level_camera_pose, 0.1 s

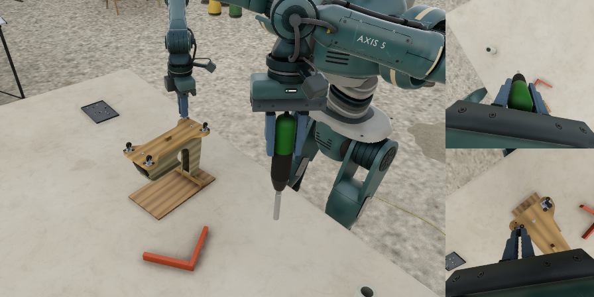R -115 582 968, 0 100 -1, 39 -1 -92, 8. L 100 376 510, 1 99 -14, -100 1 -3, 34. Base. Camera 800, 0 60 80, 100 0 0
R471645492500600499539499408008 L525594377501599486400501497034 B500500500

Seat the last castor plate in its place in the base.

R471646494500600500563500422000 L525594378501599486400501497000
